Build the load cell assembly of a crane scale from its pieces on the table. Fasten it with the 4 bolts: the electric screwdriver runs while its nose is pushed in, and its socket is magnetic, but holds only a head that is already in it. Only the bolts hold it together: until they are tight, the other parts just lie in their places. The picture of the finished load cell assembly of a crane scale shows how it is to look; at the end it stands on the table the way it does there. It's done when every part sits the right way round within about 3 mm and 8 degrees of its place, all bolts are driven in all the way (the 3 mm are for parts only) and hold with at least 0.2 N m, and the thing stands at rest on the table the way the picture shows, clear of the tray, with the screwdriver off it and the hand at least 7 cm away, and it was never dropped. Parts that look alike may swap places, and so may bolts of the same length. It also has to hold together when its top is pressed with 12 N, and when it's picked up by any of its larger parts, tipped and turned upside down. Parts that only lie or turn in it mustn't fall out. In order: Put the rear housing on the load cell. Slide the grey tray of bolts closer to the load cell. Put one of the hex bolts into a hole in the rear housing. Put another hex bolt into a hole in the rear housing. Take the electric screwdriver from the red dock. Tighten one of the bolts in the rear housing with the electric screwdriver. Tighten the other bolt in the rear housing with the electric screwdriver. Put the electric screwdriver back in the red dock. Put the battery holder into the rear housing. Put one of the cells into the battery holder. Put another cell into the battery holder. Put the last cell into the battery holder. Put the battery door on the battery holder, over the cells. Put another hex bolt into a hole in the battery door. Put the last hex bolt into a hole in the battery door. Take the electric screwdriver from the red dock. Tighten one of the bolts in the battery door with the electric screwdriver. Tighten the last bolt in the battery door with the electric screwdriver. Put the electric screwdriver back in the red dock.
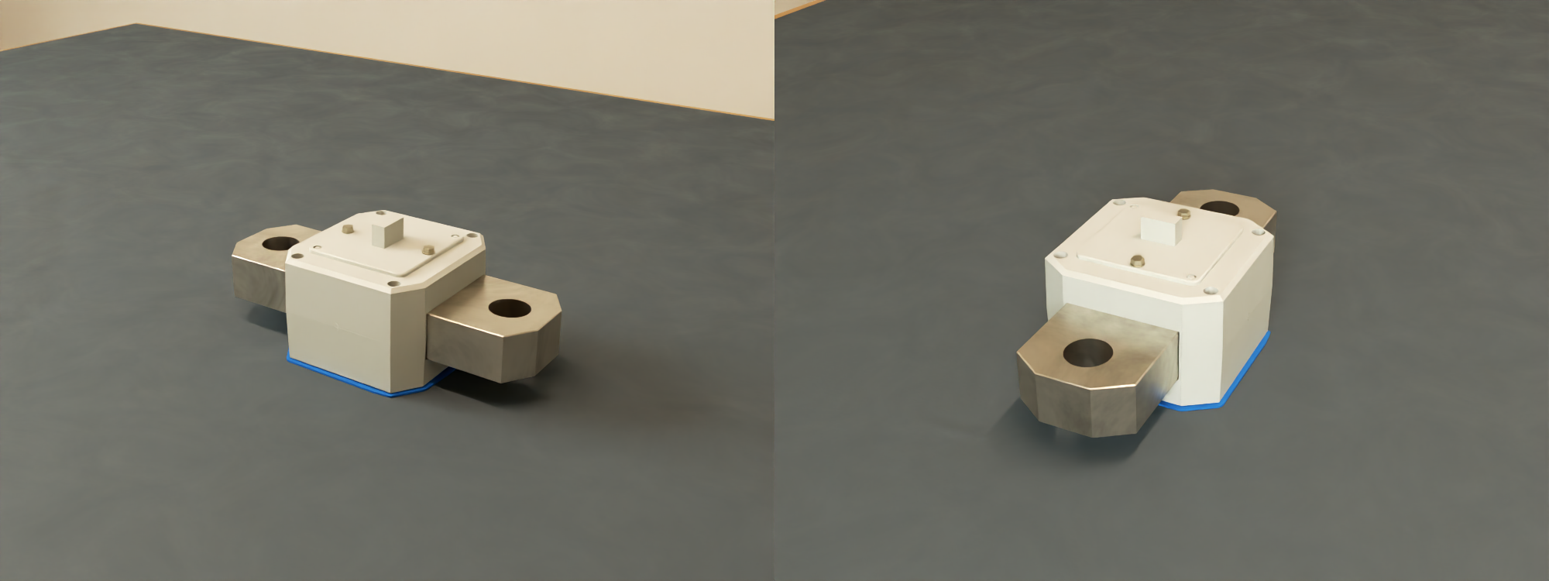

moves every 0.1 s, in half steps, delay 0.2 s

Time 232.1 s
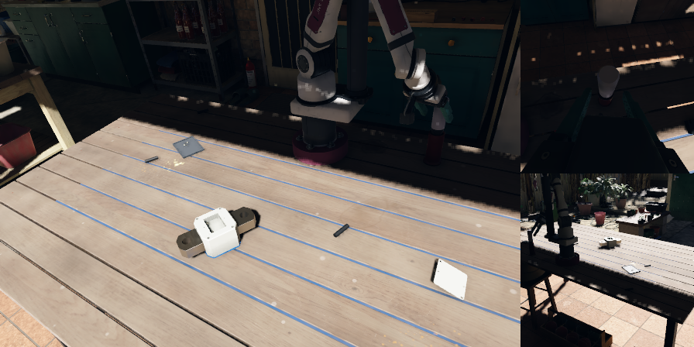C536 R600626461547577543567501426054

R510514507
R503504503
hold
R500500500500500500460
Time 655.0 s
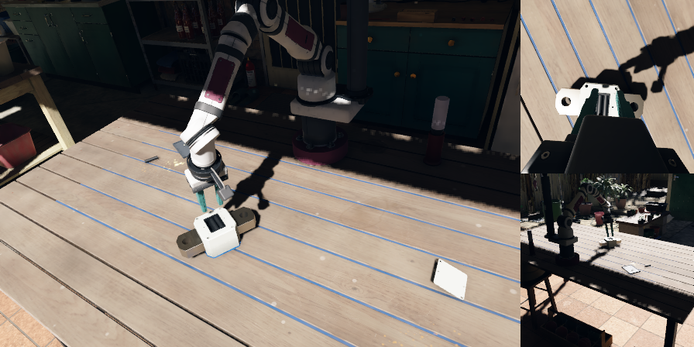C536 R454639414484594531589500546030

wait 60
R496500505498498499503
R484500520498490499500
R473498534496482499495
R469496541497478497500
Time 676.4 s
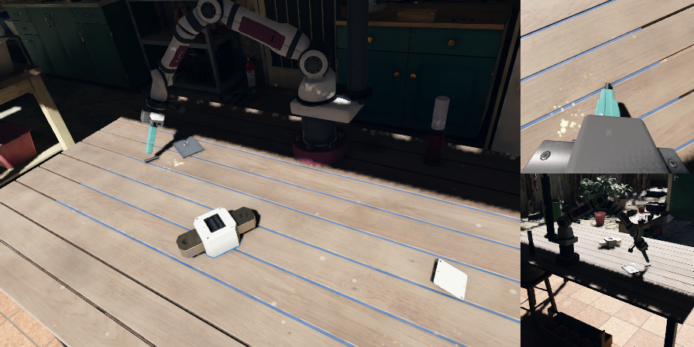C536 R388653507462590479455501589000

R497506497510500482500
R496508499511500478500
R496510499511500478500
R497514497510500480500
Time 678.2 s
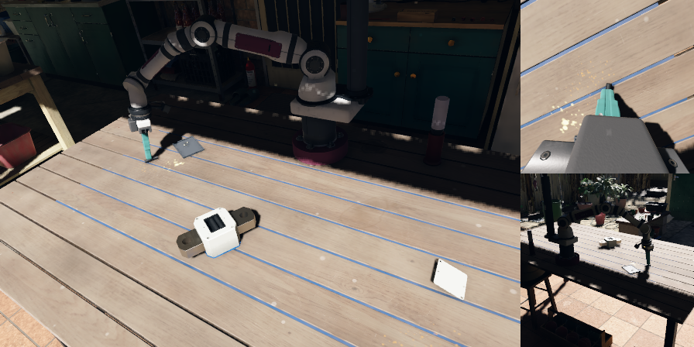C536 R387657506486599492456501590000

R500502500
R499502502
R500504500
R500504500
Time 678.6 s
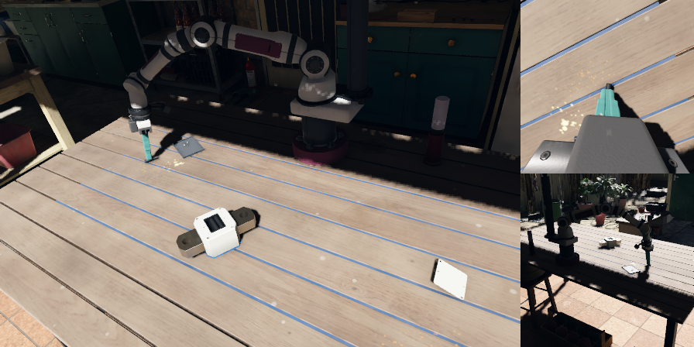C536 R387658506486599492456501590000

hold
hold
hold
R499506502
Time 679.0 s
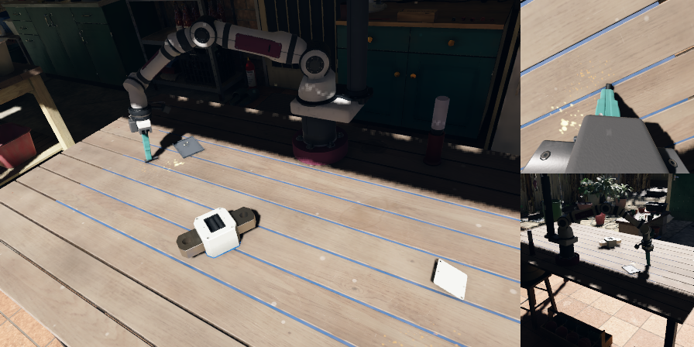C536 R387658506486599492456501590000

R496504505
R496504507
R496504507
R496504505
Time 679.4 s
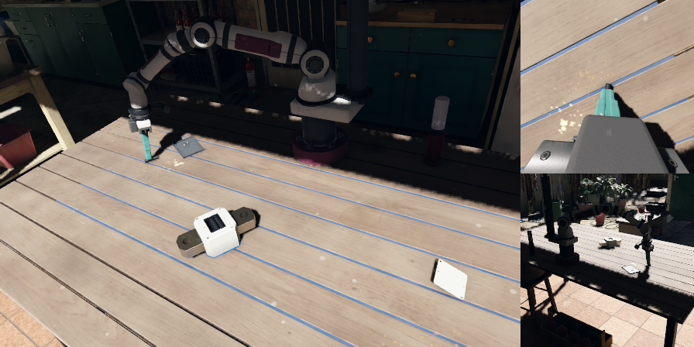C536 R386658507486599492456501590000

hold
hold
hold
hold
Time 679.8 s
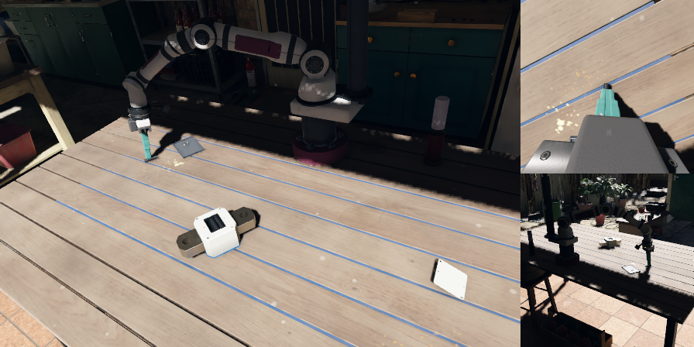C536 R386658508486599492456501590000

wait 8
R500500500
R500496500
R500492500
R500490500499500502507
R502488501499500504500
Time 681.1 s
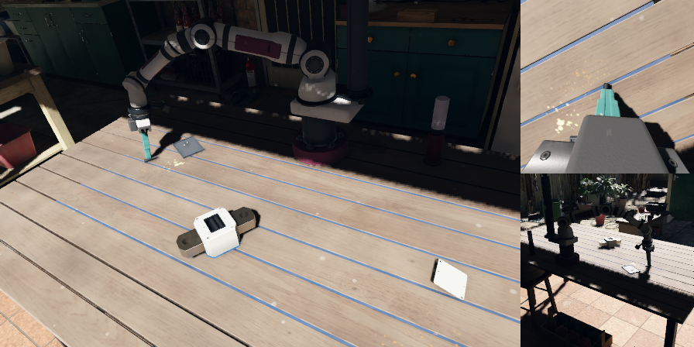C536 R386657508486599492456501590000

R502484501496500507517
R506482500492500514500
R510480503489500522514
R511480505489500524500
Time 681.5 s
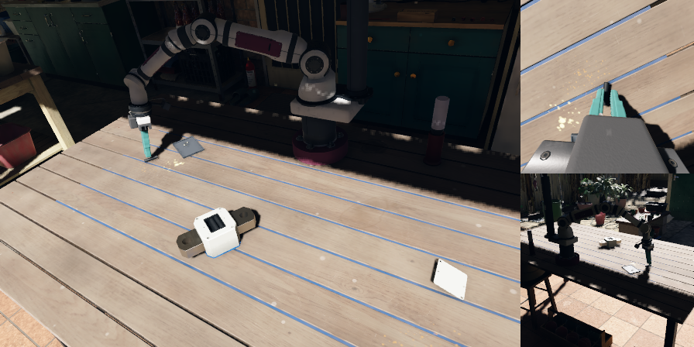C536 R386654508482598490455501590017

R509484505489500522511
R506490502490500520500
R504498501491500516503
R500508500493500510500
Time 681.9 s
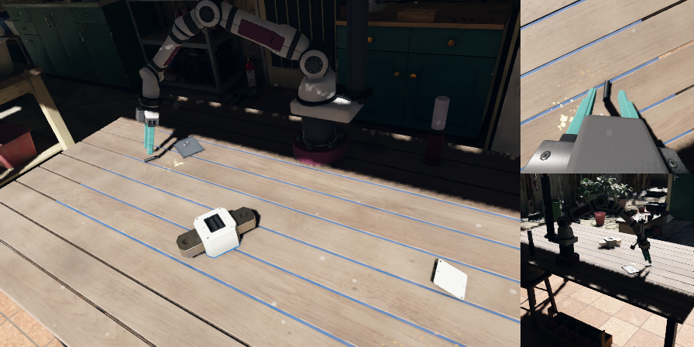C536 R388651509466592482455501590041

R496512499496500507500
hold
hold
R500500500
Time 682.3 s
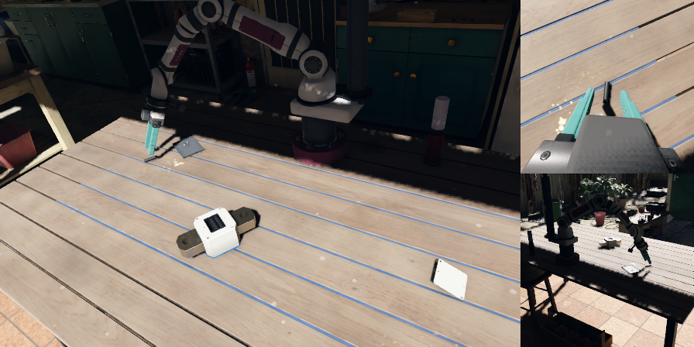C536 R388652508459589478455501590044

hold
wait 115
R497504497501498496492
R492508493505498491500
R486512492506500487500
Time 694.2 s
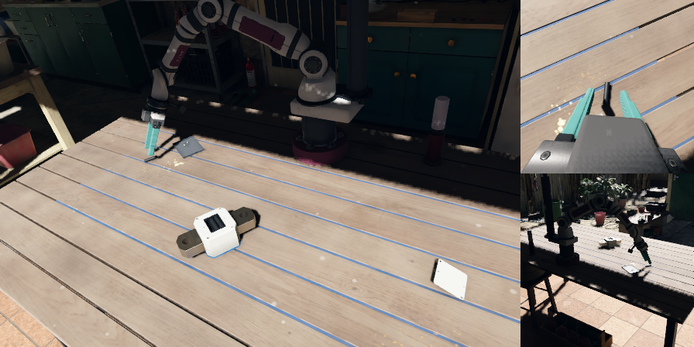C536 R388652508459589478455501589044

R484516491509502484492
R483518493509502484500
R484518491506500487492
R487518494504500493500
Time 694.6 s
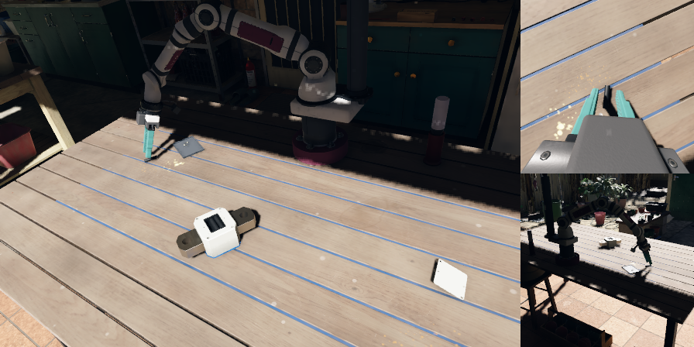C536 R385655507469593483455501589028

R493518494
R497514497
R498506499500500500500
hold
